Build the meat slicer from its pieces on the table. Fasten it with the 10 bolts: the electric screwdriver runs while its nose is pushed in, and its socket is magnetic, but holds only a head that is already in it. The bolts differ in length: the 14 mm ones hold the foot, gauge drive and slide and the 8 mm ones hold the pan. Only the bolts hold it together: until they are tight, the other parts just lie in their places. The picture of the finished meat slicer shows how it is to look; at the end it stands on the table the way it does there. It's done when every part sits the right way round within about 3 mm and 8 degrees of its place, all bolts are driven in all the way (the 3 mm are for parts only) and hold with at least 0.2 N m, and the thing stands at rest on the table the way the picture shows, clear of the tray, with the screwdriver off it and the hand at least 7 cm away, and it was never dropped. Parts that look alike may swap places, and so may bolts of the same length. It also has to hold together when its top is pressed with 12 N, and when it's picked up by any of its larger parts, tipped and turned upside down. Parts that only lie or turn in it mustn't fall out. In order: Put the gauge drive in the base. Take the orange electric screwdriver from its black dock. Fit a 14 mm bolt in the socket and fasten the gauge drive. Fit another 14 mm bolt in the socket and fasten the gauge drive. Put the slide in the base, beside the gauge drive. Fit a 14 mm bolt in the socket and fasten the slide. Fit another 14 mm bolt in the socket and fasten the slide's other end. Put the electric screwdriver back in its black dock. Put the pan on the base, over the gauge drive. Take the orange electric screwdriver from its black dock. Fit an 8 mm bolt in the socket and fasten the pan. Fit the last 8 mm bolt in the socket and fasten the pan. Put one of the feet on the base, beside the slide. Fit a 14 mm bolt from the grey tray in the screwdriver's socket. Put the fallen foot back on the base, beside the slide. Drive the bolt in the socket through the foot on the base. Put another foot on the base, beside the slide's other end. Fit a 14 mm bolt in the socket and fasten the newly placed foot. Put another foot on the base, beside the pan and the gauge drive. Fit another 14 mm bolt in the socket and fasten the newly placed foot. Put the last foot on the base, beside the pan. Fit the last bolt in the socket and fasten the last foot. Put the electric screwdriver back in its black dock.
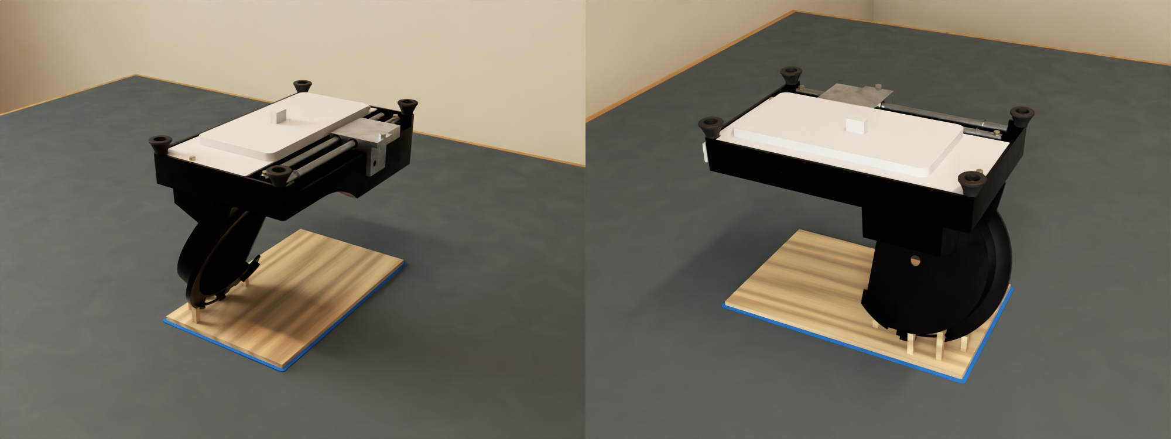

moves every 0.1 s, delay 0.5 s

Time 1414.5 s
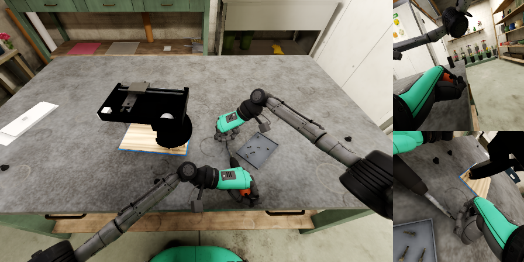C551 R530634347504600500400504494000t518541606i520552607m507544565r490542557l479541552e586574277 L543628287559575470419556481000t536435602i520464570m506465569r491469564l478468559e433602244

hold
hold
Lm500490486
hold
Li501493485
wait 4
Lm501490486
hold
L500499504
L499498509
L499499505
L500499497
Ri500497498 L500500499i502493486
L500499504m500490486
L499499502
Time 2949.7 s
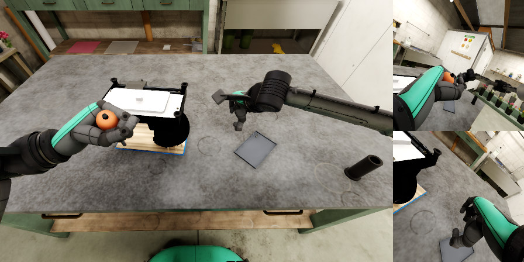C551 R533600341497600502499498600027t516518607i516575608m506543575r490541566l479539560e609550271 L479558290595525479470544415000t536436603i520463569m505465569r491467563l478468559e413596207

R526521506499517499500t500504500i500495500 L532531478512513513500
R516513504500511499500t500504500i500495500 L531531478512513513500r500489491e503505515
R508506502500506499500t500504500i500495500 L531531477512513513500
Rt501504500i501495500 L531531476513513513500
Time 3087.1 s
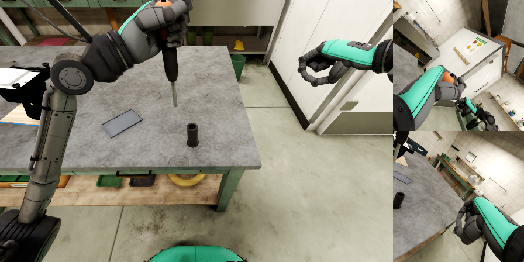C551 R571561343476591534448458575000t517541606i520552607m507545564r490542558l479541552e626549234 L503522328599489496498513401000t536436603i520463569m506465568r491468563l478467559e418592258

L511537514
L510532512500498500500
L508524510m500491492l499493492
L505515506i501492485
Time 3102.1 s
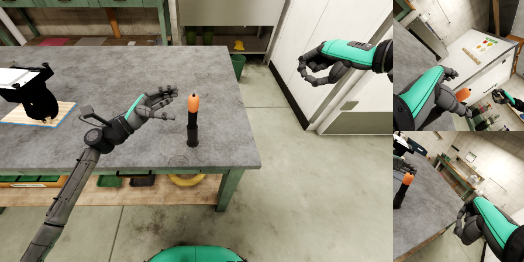C551 R571561343476591534448458575000t517538606i519555607m507543569r490541561l478540555e626549234 L482577339599488501502512401094t515508624i521399625m504398625r488398622l473401605e419600234

Rt499495500r500501501 L473466477
L474466478
L475468480
L480474485
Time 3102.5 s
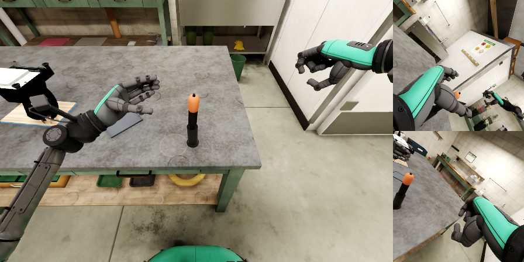C551 R571561343476591534448458575017t517525606i517570607m507543574r490539565l479539559e626549234 L469561329599489501502512401094t515508624i521399625m504398625r488398622l473400605e404593225

L486482490e493493493
L492490495
L497496498
hold
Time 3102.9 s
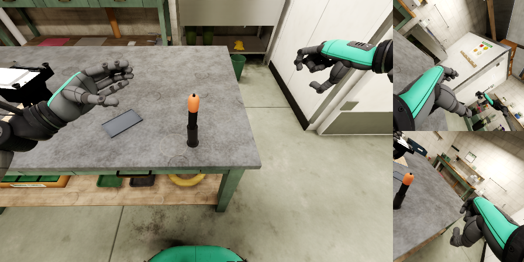C551 R571561343476591534448458575024t516520606i517574608m507543574r490540566l479539559e626549234 L459548321599489501502512401094t515508624i521399625m504398625r488398622l473400605e398589219

hold
hold
hold
hold
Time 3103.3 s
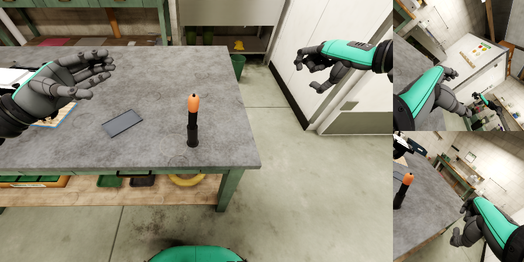C551 R571561343476591534448458575024t516520606i517574608m507543574r490540566l479539559e626549234 L454541317599488501502512401094t515508624i521399625m504398625r488398622l473400605e395585216

hold
hold
hold
hold
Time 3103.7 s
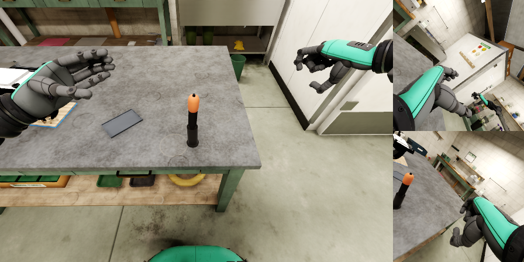C551 R571561343476591534448458575024t516520606i517574608m507543574r490540566l479539559e626549234 L454541317599488501502512401094t515508624i521399625m504398625r488398622l473400605e395586216

hold
hold
hold
hold
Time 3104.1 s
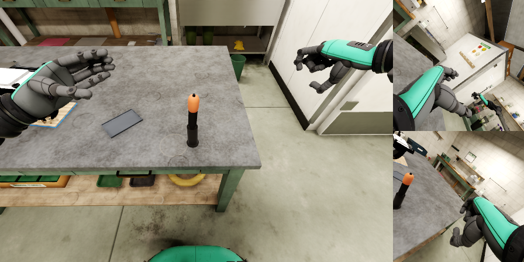C551 R571561343476591534448458575024t516520606i517574608m507543574r490540566l479539559e626549234 L454541317599488501502512401094t515508624i521399625m504398625r488398622l473400605e395586216

done
